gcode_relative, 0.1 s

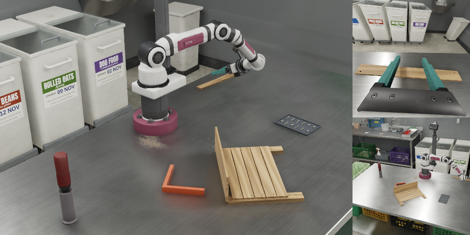R -96 519 38, -90 9 -42, 10 100 0, 60. Camera 1293 -1259 952, -61 65 -45, 74 67 -3

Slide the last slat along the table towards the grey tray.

G91 G1 X0.0 Y0.0 Z-2.0
